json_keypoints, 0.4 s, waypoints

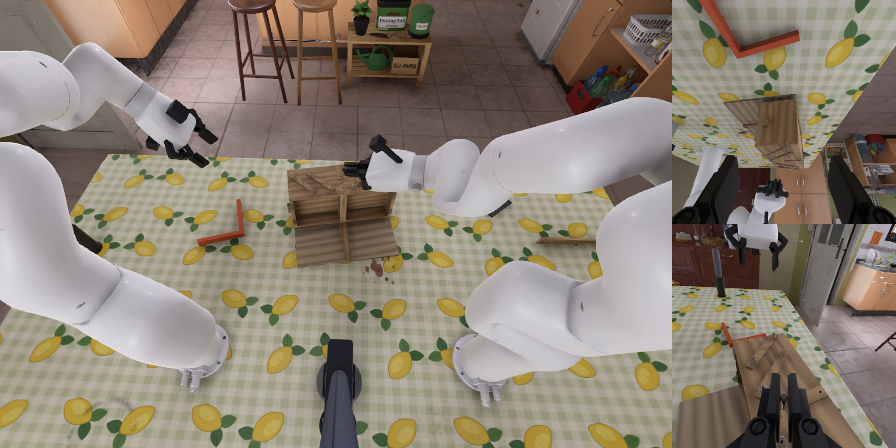R 453 -19 226, 29 92 -28, 96 -26 14, 6. L 479 353 256, 0 -57 -82, 100 0 0, 75. Camera -89 3 796, 55 2 -83, 4 -100 0
{"right": {"points": [419.0, -128.5, 259.7, 440.9, -15.3, 223.9, 465.8, -22.0, 227.5]}, "left": {"points": [478.6, 421.1, 354.4, 526.3, 352.6, 256.0, 431.1, 352.6, 255.8]}}

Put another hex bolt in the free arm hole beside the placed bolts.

{"right": {"points": [408.4, -93.9, 221.2, 434.7, 21.7, 199.8, 453.7, 15.6, 199.8]}, "left": {"points": [478.6, 421.0, 354.4, 526.4, 352.4, 256.0, 431.2, 352.4, 255.9]}}
